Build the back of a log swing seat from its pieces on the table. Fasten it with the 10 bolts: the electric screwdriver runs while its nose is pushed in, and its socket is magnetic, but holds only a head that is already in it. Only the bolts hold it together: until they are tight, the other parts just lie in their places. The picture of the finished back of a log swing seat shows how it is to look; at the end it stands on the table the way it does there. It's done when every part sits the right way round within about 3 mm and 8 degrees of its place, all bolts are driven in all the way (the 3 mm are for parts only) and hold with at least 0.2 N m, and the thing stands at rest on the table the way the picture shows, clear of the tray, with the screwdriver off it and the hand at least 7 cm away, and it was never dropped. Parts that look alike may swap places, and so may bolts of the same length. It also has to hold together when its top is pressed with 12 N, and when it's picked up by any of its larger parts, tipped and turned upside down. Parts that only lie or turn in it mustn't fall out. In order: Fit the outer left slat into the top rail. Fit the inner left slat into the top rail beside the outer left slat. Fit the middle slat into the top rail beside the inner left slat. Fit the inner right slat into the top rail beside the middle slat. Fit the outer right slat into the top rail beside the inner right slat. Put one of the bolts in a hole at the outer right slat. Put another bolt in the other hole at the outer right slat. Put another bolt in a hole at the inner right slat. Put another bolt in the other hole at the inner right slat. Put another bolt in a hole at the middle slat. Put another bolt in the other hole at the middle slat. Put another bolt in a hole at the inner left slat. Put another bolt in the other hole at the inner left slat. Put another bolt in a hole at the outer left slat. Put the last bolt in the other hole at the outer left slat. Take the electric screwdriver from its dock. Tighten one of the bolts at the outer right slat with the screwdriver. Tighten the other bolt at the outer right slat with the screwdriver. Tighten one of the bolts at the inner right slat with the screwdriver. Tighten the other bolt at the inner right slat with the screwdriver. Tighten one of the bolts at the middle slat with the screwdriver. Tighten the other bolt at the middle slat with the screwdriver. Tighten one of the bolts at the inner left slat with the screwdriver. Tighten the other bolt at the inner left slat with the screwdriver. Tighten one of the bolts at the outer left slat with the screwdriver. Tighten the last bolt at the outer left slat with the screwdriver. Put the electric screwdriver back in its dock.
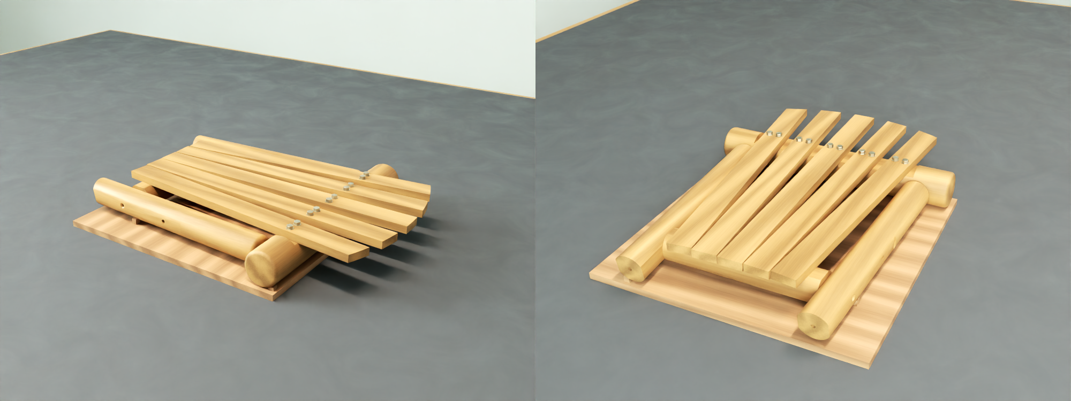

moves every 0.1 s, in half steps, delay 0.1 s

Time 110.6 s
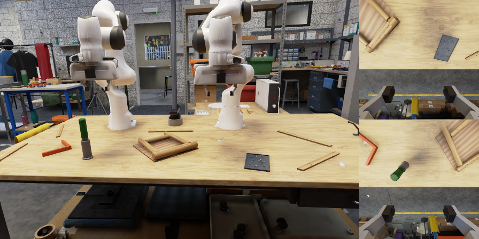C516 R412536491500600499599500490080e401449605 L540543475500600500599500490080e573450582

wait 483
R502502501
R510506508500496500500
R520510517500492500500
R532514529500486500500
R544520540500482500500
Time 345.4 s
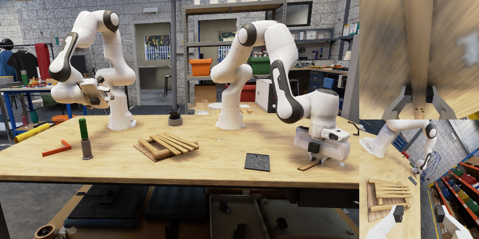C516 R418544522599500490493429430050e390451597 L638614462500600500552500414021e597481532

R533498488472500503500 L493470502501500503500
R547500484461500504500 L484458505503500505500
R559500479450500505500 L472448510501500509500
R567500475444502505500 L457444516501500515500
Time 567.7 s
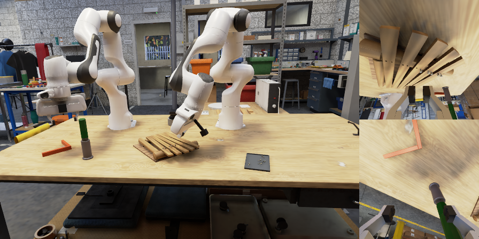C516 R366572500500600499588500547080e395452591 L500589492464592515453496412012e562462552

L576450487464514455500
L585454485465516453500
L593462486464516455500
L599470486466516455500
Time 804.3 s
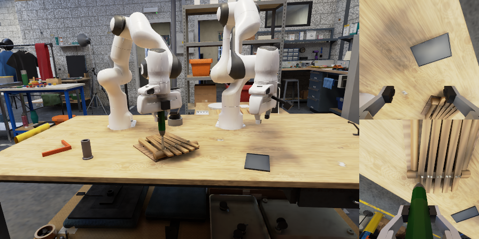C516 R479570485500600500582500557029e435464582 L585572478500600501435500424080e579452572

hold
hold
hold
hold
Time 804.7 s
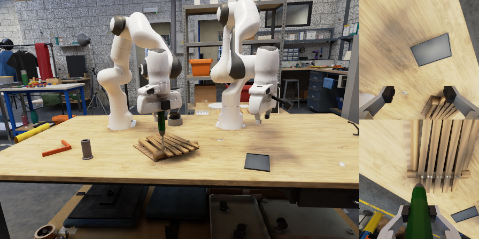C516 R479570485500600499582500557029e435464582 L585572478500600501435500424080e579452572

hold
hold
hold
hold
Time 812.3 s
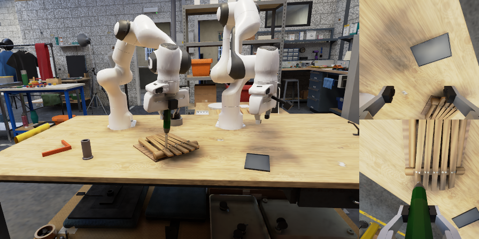C516 R485566480491599512583500556029e442472575 L585572478500600501435500424080e579452572

hold
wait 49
R499500502
R498502506
R496502507
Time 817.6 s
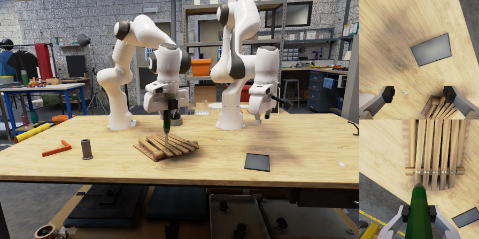C516 R485566480492599512583500556029e442472575 L585572478500600501435500424080e579452572

R496502507
R498500506
R501500504
R499500504
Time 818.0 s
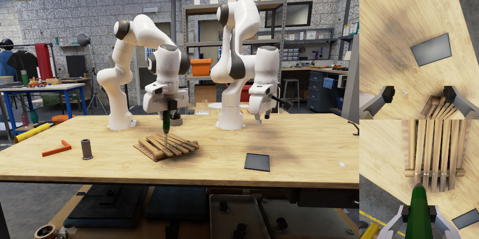C516 R485567482492599512583500556029e441471576 L585572478500600501435500424080e579452572

R499500504
hold
R499500502
hold
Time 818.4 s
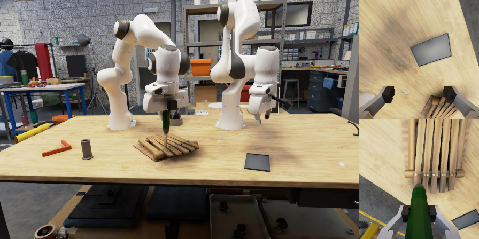C516 R485567482491599512583500556029e441471576 L585572478500600501435500424080e579452572

R497500503499500497500
R494498504497500497500
R493498508493500496500
R494498511492500493500
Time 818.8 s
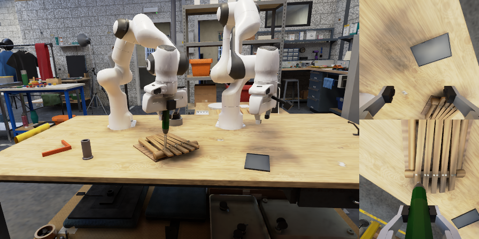C516 R484567483493599509583500556029e440469577 L585572478500600501435500424080e579452572

R492498512492500493500
R492498512494500494500
R492498510494500494500
R493500508494500494500
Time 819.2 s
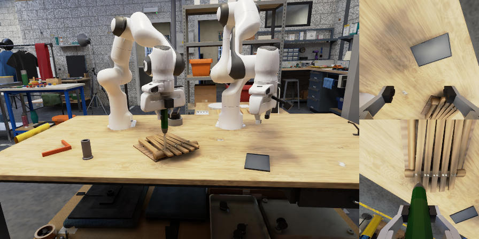C516 R482567486498600502583500556029e437465581 L585572478500600501435500424080e579452572

R496500507495500496500
R499502504497500497500
R499504502
R500506500
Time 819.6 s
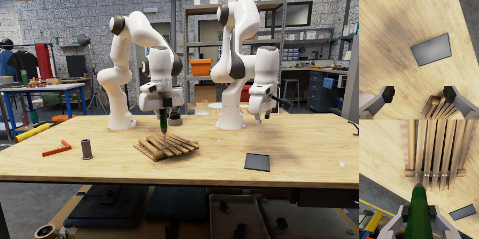C516 R481567487500600499583500556029e434463583 L585572478500600501435500424080e579452572

hold
R502506501
hold
hold
hold
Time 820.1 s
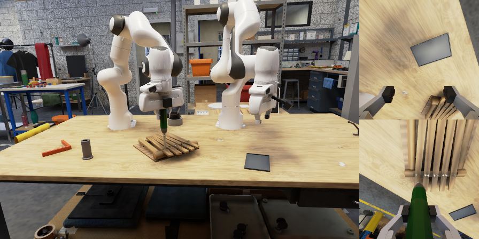C516 R481568487500600499583500556029e434463583 L585572478500600501435500424080e579452572

hold
hold
hold
R499506502
R499508502
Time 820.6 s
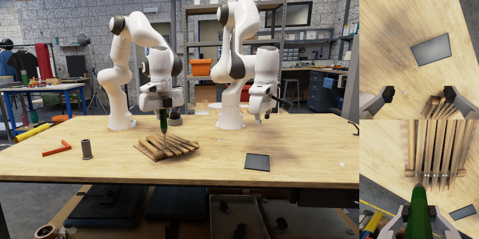C516 R481568487500600499583500556029e434463583 L585572478500600501435500424080e579452572

R499510502
R500510500
R500510500
hold
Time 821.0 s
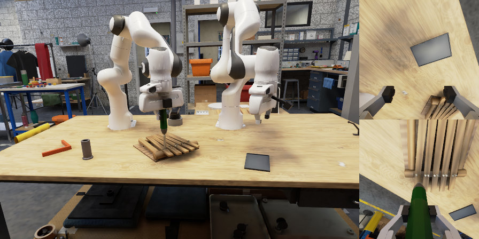C516 R481568487501600499583500556029e434463583 L585572478500600501435500424080e579452572

hold
hold
R500510500
hold
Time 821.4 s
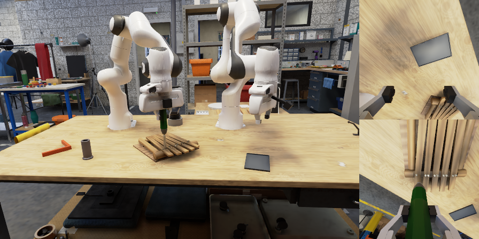C516 R481568487501600499583500556029e434463582 L585572478500600501435500424080e579452572

R499510502
R499510502
hold
R500510500
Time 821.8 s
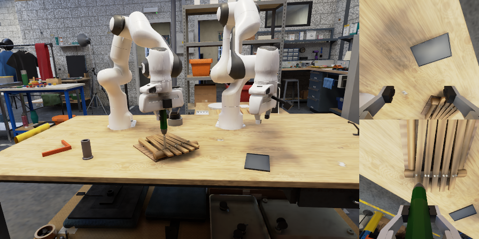C516 R481568487501600499583500556029e434463582 L585572478500600501435500424080e579452572

hold
hold
hold
hold
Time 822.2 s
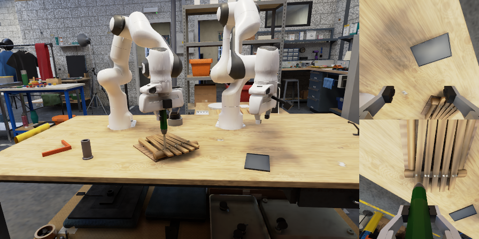C516 R481569487501600499583500556029e435464582 L585572478500600501435500424080e579452572

R499510502
hold
hold
R500510500
